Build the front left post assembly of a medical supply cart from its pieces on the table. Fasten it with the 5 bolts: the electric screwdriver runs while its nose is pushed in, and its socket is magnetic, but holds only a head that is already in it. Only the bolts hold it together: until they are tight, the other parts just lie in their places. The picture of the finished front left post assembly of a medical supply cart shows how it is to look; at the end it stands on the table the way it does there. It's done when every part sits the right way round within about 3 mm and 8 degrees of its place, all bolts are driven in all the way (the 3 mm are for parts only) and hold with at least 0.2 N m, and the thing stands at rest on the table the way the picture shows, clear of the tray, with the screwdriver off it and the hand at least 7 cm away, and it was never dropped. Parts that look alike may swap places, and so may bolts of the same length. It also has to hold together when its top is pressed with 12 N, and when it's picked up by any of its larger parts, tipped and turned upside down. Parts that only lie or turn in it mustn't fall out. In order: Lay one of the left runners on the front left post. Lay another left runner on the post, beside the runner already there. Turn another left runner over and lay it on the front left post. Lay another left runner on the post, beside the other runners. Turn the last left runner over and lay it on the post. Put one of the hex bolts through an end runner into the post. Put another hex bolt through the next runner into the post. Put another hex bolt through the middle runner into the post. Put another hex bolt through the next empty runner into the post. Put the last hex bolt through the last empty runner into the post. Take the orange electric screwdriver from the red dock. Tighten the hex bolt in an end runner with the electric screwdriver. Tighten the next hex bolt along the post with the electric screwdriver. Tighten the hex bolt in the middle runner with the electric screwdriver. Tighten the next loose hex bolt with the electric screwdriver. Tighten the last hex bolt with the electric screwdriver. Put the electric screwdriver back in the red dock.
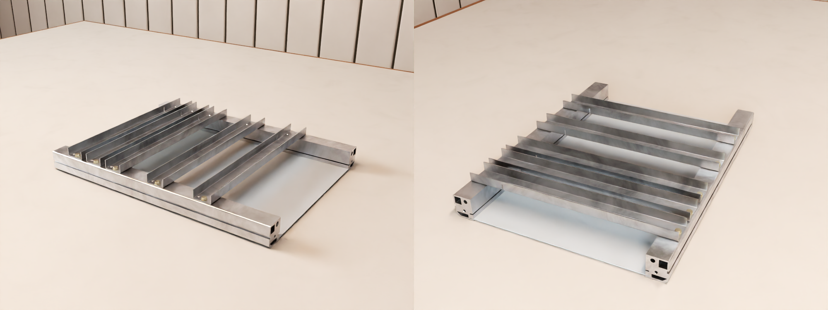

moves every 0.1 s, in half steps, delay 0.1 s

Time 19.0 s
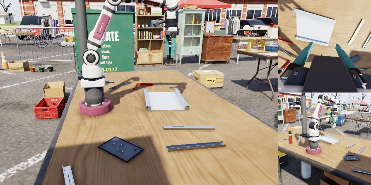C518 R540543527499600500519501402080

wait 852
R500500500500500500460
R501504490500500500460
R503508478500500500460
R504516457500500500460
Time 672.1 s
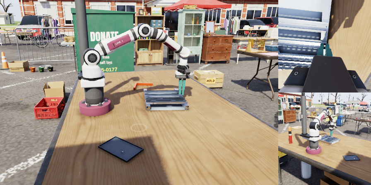C518 R564606553499600499600501504006

hold
hold
hold
hold
hold
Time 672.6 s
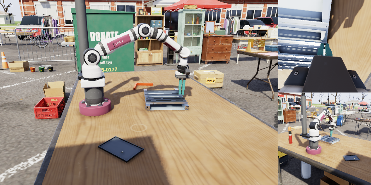C518 R564606553499600499600501504006

hold
hold
hold
hold
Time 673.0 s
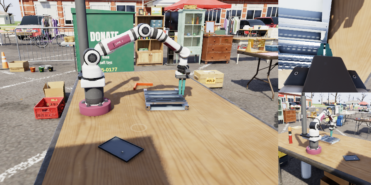C518 R564606553499600499600501504006

hold
hold
hold
hold
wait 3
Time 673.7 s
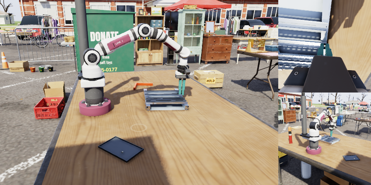C518 R564606553499600499600501504006

hold
hold
hold
hold
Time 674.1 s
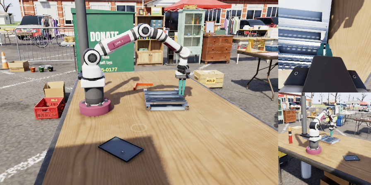C518 R564606553499600499600501504006

hold
hold
hold
hold
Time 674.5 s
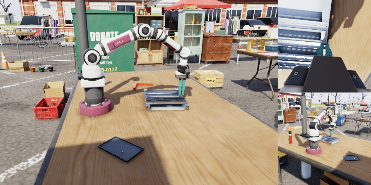C518 R564606553499600499600501504006

hold
hold
hold
hold
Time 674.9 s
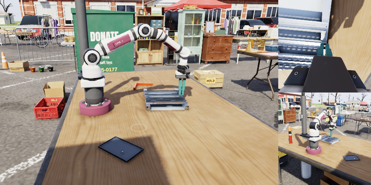C518 R564606553499600499600501504006

hold
hold
hold
hold
hold
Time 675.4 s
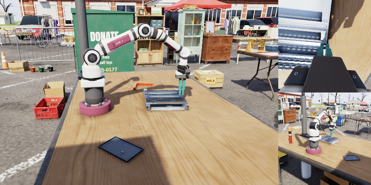C518 R564606553499600499600501504006

hold
hold
hold
hold
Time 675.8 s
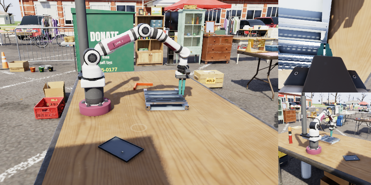C518 R564606553499600499600501504006

hold
hold
hold
hold
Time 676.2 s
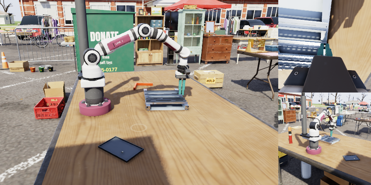C518 R564606553499600499600501504006

R502500501500500500514
R502500501500500500506
hold
hold
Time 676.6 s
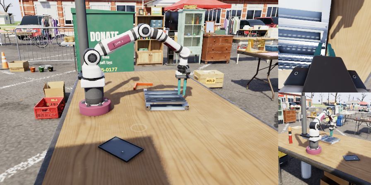C518 R565606553499600499600501504015

hold
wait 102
R500496500
R498490499
R499480497
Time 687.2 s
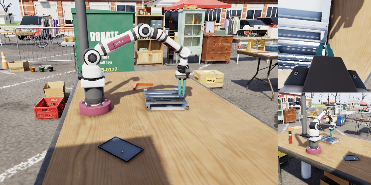C518 R565606553499600499600501504012

R499470497500502500500
R494466487500508500500
R486464472498518499500
R473470450497532501500
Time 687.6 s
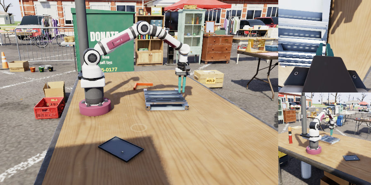C518 R564599551500600500600500500012

R462478432497546501500
R452486420497556503500
R445492413494560504500
R443496408494562504500
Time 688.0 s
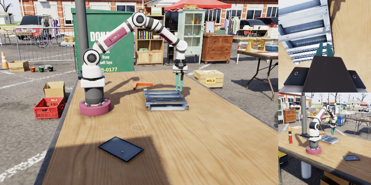C518 R555595537499600498594500466012

R444498405494564504500
R445500403494564504500
R445502401494564504500
R445502403495564507500
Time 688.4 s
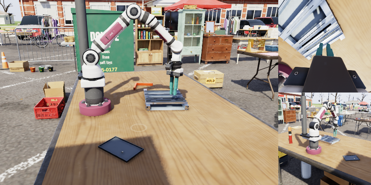C518 R542595515496600497565500424012

R446500405495564507500
R448502406496564505500
R447506403498564506500
R447506403497562508500
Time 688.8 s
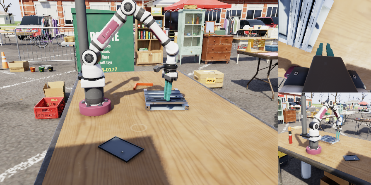C518 R533595497492600498530501405012

R446502405497562508500
R448502406498564506500
R448504406498564506500
R449506404497564508500
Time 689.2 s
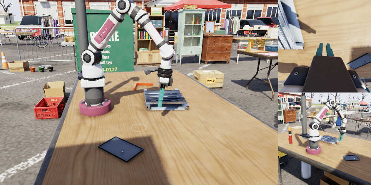C518 R522596478488599504484502401012

R449506402500564506500
R450508405500562506500
R450510406500562506500
R447512408501564504500
